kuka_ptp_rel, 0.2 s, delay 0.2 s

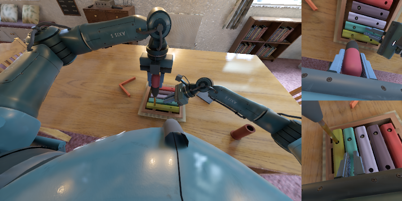R joints 53 35 -69 95 -88 54 -46, 456 -10 54, 0 72 -69, 100 0 0, 10. L joints 91 24 -81 100 -84 99 -103, 418 49 205, -6 -1 -100, 0 -100 1, 35. Torso joints 344. Base. Camera 102 13 504, 59 11 -80, 18 -98 0

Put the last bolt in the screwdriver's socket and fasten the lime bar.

R: PTP_REL {A1 0.00, A2 -0.04, A3 0.01, A4 -0.10, A5 0.05, A6 0.02, A7 -0.06}
R: GRIP(9.8)
L: PTP_REL {A1 -0.53, A2 0.08, A3 -0.36, A4 0.20, A5 -0.53, A6 -0.47, A7 0.02}
L: GRIP(0.0)
